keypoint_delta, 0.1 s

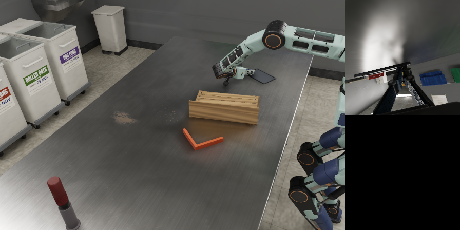R 391 836 1510, 70 39 60, -65 0 76, 6. Base. Camera 859, -4 59 80, 100 6 0

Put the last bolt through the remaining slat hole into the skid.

R493482493493509501500509493 B500500500
